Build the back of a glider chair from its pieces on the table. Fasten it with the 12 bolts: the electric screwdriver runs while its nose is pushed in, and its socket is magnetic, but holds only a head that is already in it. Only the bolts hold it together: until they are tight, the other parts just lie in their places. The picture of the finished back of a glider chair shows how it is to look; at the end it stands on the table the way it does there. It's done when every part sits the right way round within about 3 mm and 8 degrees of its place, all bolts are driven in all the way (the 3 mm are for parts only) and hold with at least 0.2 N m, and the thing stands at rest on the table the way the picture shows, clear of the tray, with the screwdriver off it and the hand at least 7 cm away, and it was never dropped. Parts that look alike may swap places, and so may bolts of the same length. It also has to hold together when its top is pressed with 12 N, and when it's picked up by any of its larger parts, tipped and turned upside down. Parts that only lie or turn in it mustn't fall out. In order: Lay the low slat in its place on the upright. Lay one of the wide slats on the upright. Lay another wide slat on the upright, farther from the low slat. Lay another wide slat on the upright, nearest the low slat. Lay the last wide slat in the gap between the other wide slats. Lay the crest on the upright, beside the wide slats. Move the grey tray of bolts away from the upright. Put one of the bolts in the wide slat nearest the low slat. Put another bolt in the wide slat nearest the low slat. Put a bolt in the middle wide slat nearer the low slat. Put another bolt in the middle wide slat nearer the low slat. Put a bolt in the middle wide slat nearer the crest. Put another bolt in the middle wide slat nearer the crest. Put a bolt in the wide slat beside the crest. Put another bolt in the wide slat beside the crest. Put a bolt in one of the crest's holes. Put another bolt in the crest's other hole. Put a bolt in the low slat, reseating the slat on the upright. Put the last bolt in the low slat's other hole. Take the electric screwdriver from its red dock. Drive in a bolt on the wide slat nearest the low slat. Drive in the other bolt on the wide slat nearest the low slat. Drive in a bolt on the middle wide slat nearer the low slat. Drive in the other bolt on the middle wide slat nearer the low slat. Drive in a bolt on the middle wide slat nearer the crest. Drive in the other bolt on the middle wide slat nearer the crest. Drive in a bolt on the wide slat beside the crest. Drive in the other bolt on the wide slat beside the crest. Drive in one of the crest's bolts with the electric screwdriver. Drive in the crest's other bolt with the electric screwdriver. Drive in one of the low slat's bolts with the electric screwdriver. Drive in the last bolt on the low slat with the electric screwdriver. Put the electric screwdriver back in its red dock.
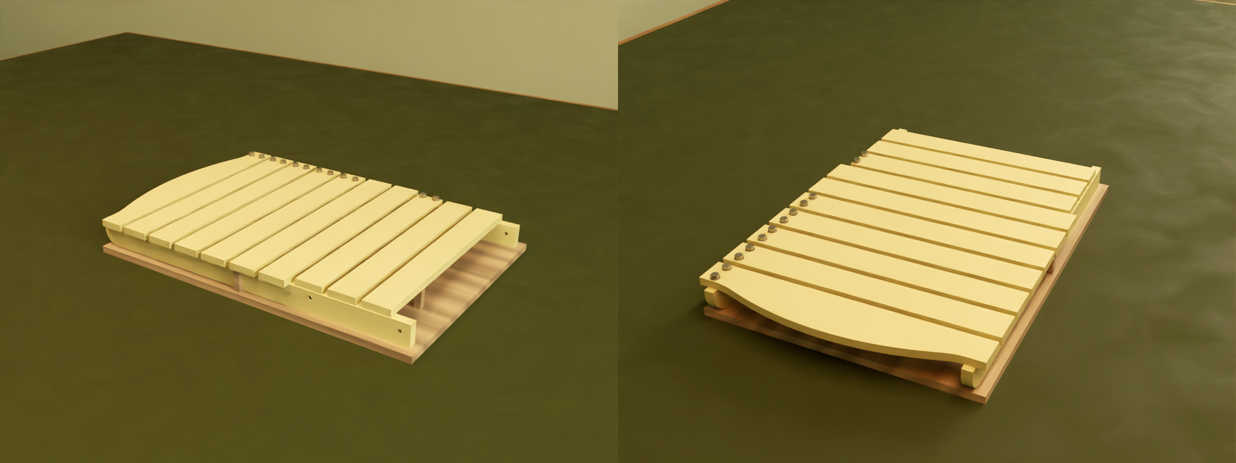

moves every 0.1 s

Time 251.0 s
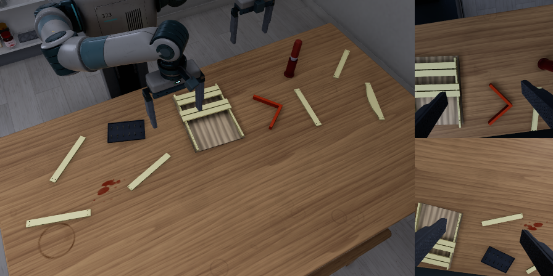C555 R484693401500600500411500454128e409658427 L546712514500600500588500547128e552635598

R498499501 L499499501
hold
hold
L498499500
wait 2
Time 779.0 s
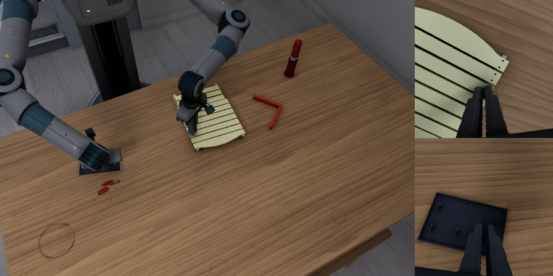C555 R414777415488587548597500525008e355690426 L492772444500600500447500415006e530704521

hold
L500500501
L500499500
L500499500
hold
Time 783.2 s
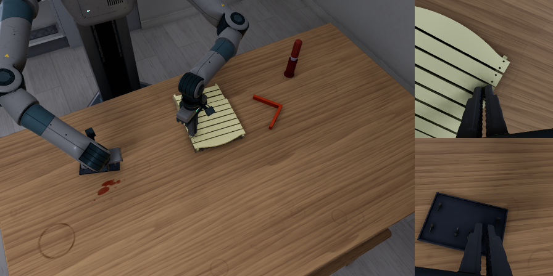C555 R414777415488587548597500525008e355690426 L493774444500600500447500415006e529706521

hold
L499501502
L499501501
hold
L499501500
L500501500
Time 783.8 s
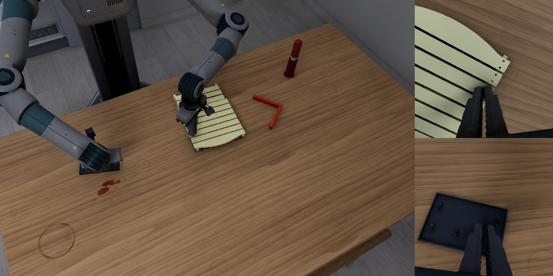C555 R414777415488587548597500525008e355690426 L492774444500600500447500415006e529707521

L501501501
hold
L500501502
hold
L499500502
L499501501
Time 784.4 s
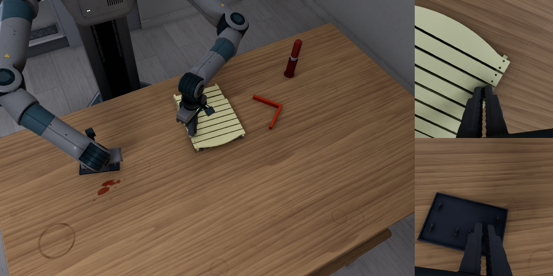C555 R414777415488587548597500525008e355690426 L492774444500600500447500415006e529707521

hold
hold
hold
L500500501
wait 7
Le496506498
hold
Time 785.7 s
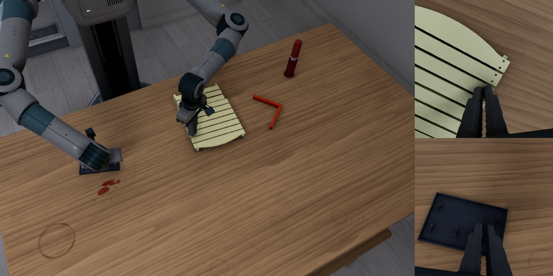C555 R414777415488587548597500525008e355690426 L492774444500600500447500415006e529707521

hold
hold
hold
hold
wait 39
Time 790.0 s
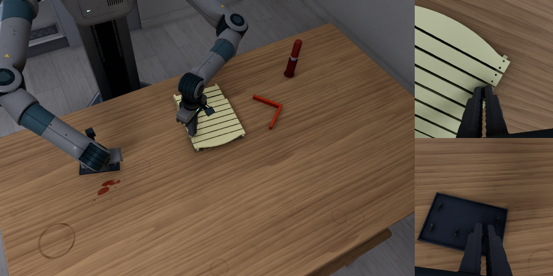C555 R414777415488587548597500525008e355690426 L492774444500600500447500415006e529708521

L500501501500500500506
R499500501
R499502502
R499504502500501500500 L499498501
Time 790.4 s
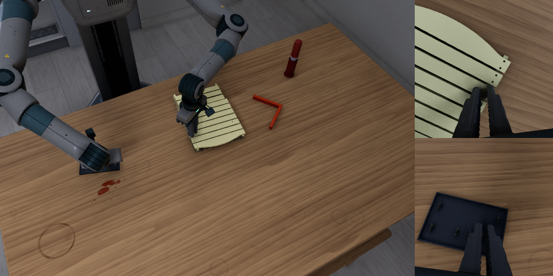C555 R414778415488587548597500525008e355690426 L492775444500600500447500415012e529708521

R499506503
R499506502 L499497501
R499505502 L500497501
R499503501 L499494501
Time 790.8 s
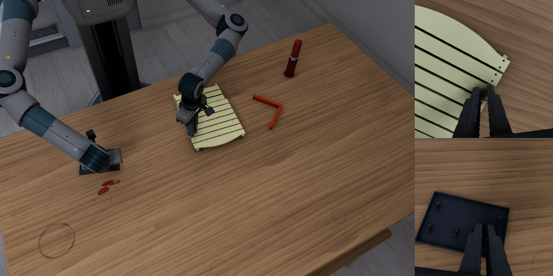C555 R414780415488587548597500524008e355691426 L492774444500600500447500415012e529708521

R499502501 L499491501
L496487502500498500500
R499501501500500500497 L493484503500495500524
L485481503500490500500
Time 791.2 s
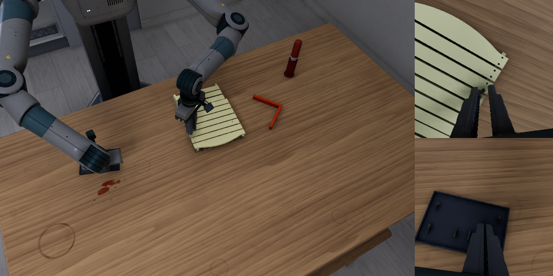C555 R414780415488587549597500524002e355692426 L491770444500600500450500413032e529707521

R499501501500500500497 L477478504500486500500
L468475506500480500500
L460474508500474500500
R498499501 L456475508501471500500e486491481
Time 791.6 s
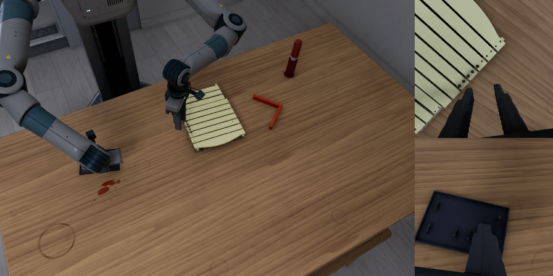C555 R414780415488587549597500524000e355692427 L479761446500600500474500403036e527706517

R498498502 L454476508501471500500e487481479
R499494502 L458481508501473500500e490476480
R500490502499500498500e499493499 L463487507500477500500
R503486504499498495500 L474495506500483500500
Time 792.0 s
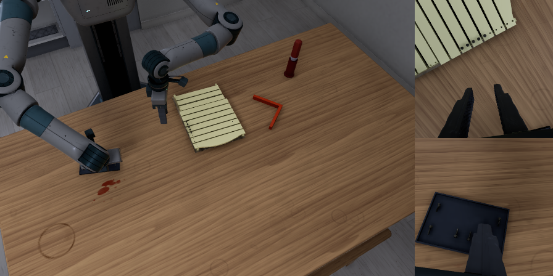C555 R414779415489587548597499524000e354691426 L464755448501600500506500400036e523699511

R506485507499495491500 L482500504500489501500
R512487512498491486500 L491505504501494501500
R516488515497487480500 L496505502
R521490518495484475500 L499504502500499500500
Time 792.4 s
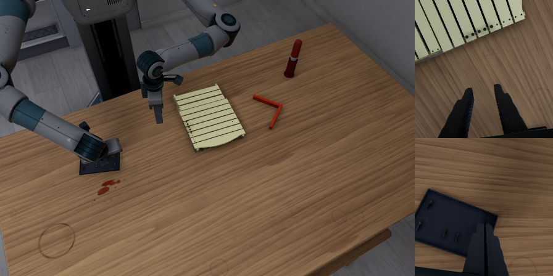C555 R418774419500589545591482536002e347687426 L461757449500600501514501401036e520700509

R523493521494481470500
R524494524491479468500
R525493525489478467500 L500499501
R526492525487479468500
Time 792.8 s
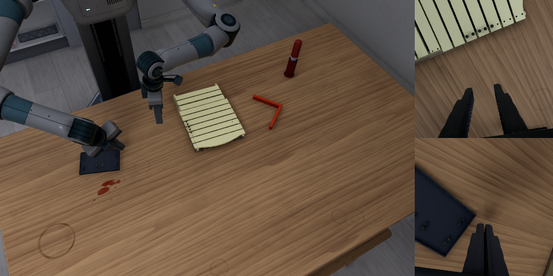C555 R427772427524590537566457561002e334690427 L461757449500600500514500401036e520700509

R526492525485479469500
R526492525483479470500
R526491525481479470500
R526491524479480471500e478515507
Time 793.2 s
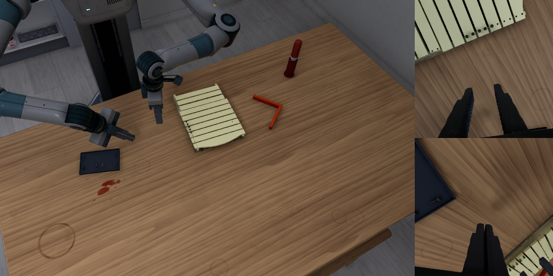C555 R436770436548583528530455584002e323695429 L461757449500600500514500401036e520700509

R526491524477481472500
R527491523476483474500
R527491522475484475500
R527491521477486478500
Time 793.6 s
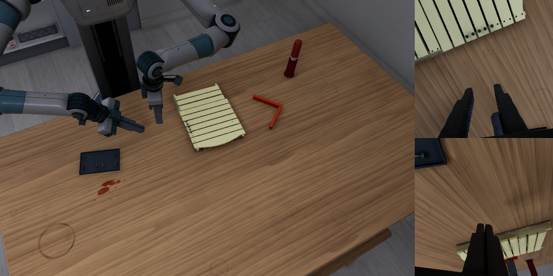C555 R446767443568572516499479598002e318700432 L461757449500600500514500401036e520701509

R527492520480489482500
R525493516484492487500
R523495513489495491500
R519497508493497494500
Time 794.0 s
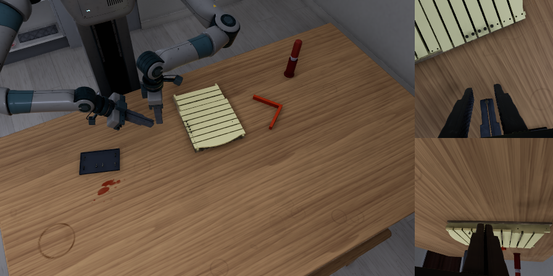C555 R455765448577563511487498599002e319707433 L461757449500600500514500401036e520701509

R514499505e512505499
R509500503
hold
hold
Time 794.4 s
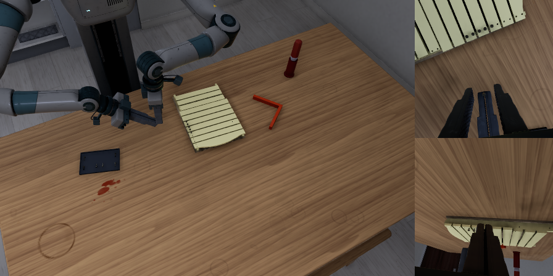C555 R458765449578561510487500599002e322708433 L461757449500600500514500401036e520701509

hold
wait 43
L500500501500500500493
L499501501
L499503501500500500493
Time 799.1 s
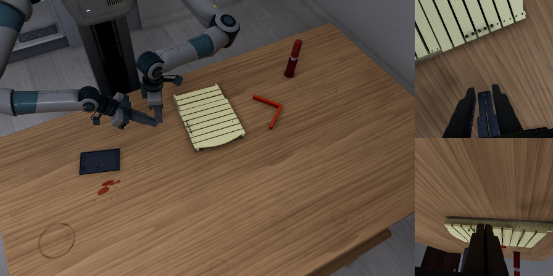C555 R458765449578562510487500599002e322708433 L461758449500600500514500401022e520701509

L499505501
L499506501500500500492
L499506501
L500505501
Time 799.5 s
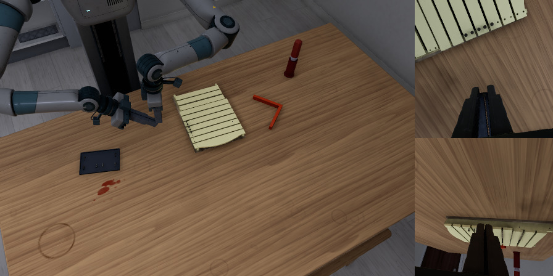C555 R458765449578562510487500599002e322708433 L460760449500600501514500401014e520702509

L500503501
hold
L500500502
L500500502500500500495
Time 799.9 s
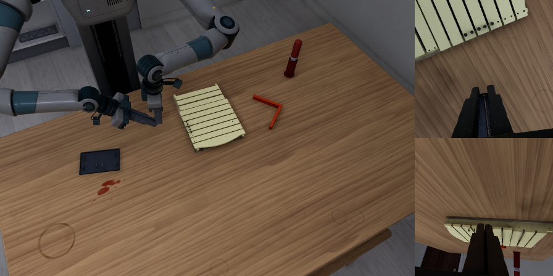C555 R458765449578562510487500599002e322708433 L460761449500600501514501401013e520702509

hold
L500499501500500500497
hold
hold
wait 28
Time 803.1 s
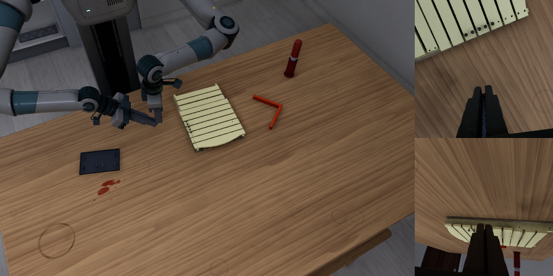C555 R458765449578561510487500599002e322709433 L460761449500600501514501401006e520703509

R500499502500500500514
R500499502500500500507
hold
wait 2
R499499501
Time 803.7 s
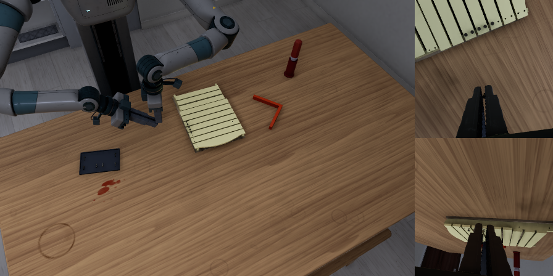C555 R458765449578561510487500599008e322709433 L460761449500600501514501401006e520703509

R497499501 L501499501
R493499500 L502498501
R490499499501500501500 L504497501
R486500497504502503500 L507496501499502500500
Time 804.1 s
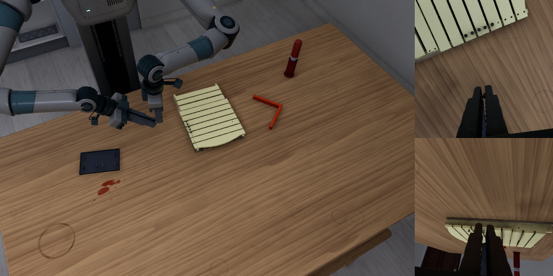C555 R455765449578562511487500599008e320708434 L461760449500600501514501401006e520702509

R482501494507503506500 L512496501499504500500
R477503490512506510500 L521497500500508500500
R473504485517509514500 L529499498500513500500
R470505482522512519500 L539503496500519500500
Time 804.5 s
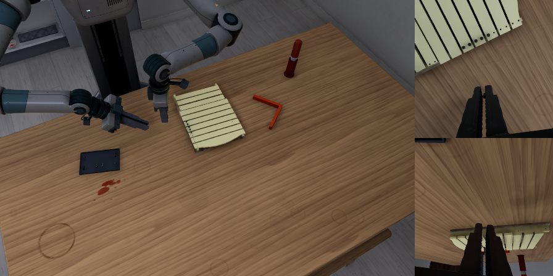C555 R448766445572568514495485599008e316703433 L468760448500600501505500400006e523701512

R467505479526515522500e502477493 L547506495500524500500
R466505478527518525500 L554509495500528500500
R466505477526519527500 L555511494499530500500
R466504477524520529500 L550513494499528500500
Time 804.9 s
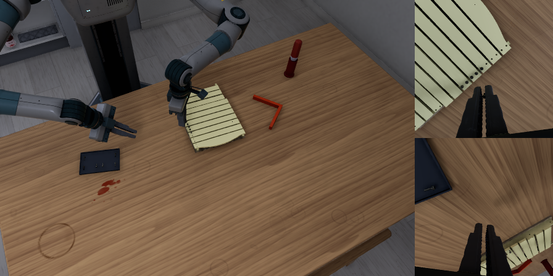C555 R436769437554580525523457587008e317695431 L485763446500600501472501404006e530699519

R465503477523521530500 L543514494499524500500
R465503477520522531500 L533513496500518500500
R465504477518522532500 L523512497500513499500
R464503476515523533500 L513510498
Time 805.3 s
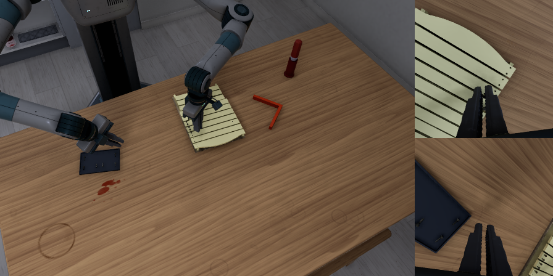C555 R423770428531588537561452563008e323690428 L498768444500600501449501414006e533699522

R464503475513523534500 L506508499499503500500
R465503475510523534500 L502506500499501500500
R467504476508521533500 L501504501
R471507480506518529500
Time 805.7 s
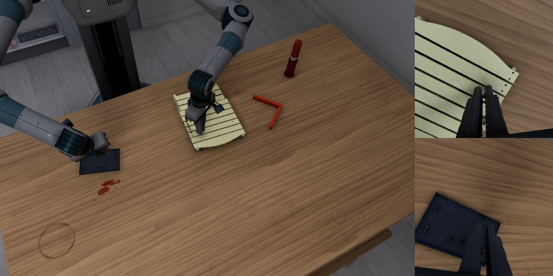C555 R411772419507589545590476535008e334686426 L500771444500600500447500415006e533700523

R475509484504515524500
R482511489502511518500
R487511493500507512500
R493509497500503507500
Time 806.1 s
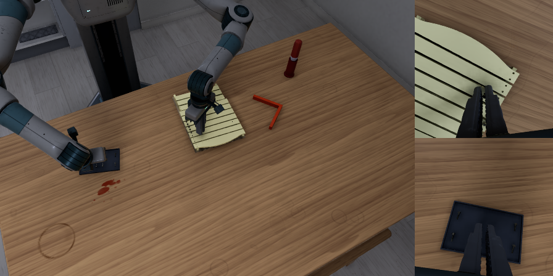C555 R404775414493587549598497519008e342687425 L500771444500600500447500415006e533700523

R496507499
hold
hold
hold
hold
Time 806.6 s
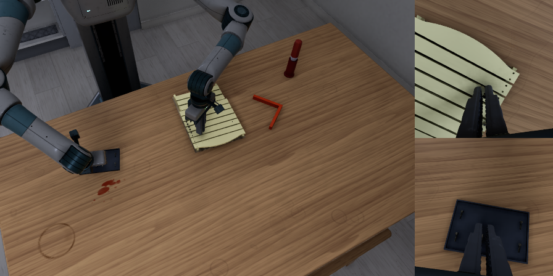C555 R403777413491586549598500519008e343688425 L500771444500600500447500415006e533700523

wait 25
L497499500
L491500497
L486500494
L484501493
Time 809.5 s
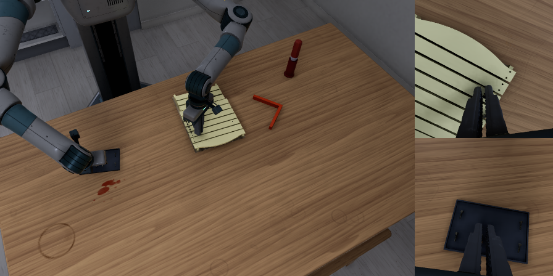C555 R403777413491587549598500519008e343688425 L498771443500600500447500415006e532700521

L486501494
L491501496
hold
L498500500
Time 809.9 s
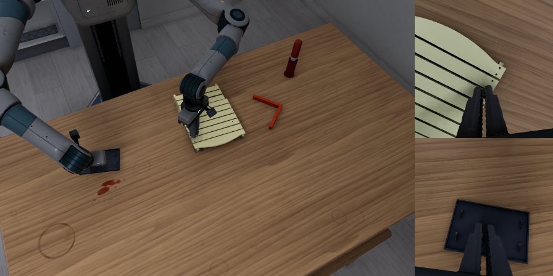C555 R403777413491587549598500519008e343688425 L494772441501600500447500415006e529701518

hold
L500501501
hold
hold
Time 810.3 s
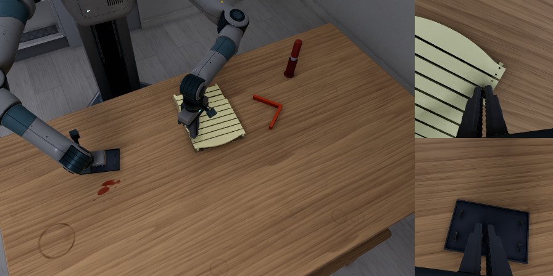C555 R403777413491587549598500519008e343688425 L494772440500600500447500415006e529701518

hold
L500500502
hold
L499500502
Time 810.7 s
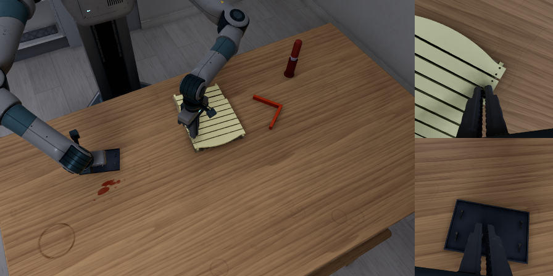C555 R403777413491587549598500519008e343688425 L494773441500600500447500415006e529701518

L499500501
L500500501
L500500500
L500500501
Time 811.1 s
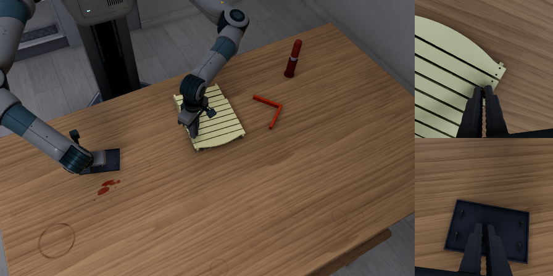C555 R403777413491587549598500519008e343688425 L494773441500600500447500415006e529701518

L500501501
hold
hold
L500500501
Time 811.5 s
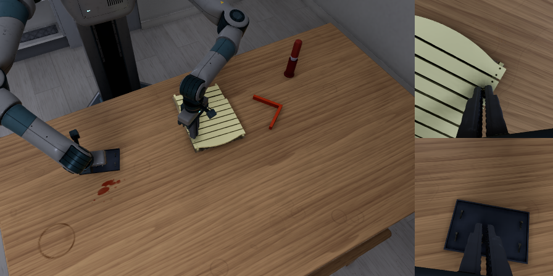C555 R403777413491587549598500519008e343688425 L494773441500600500447500415006e529702518

hold
L500501501
hold
hold
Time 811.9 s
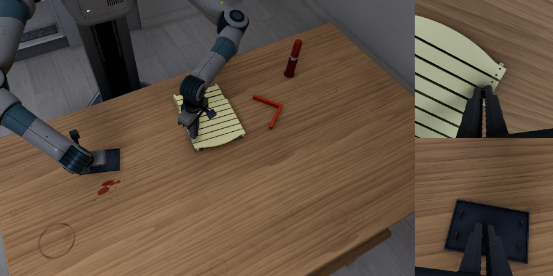C555 R403777413491587549598500519008e343688425 L494774441500600500447500415006e529702518

L500500501
hold
hold
hold
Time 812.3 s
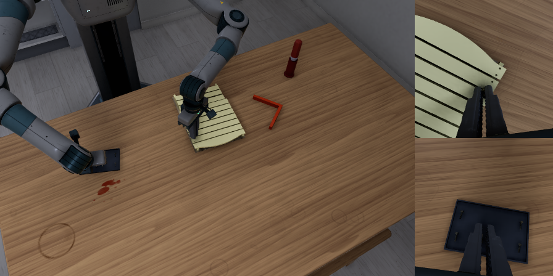C555 R403777413491587549598500519008e343688425 L494774441500600500447500415006e529702518

hold
hold
hold
hold
